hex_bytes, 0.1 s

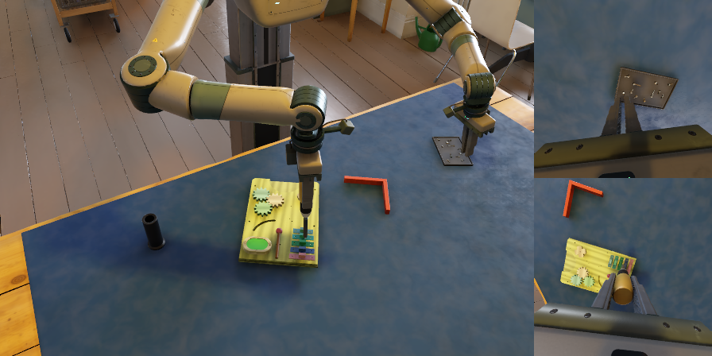R 90 752 717, 5 100 3, 5 3 -100, 35. L 648 924 1084, 19 98 6, -35 1 94, 8. Base. Camera 1736, 0 69 72, 100 0 0

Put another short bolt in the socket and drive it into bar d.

7BE8388577EE7E57FFFF5805809837800800800ED8800800800
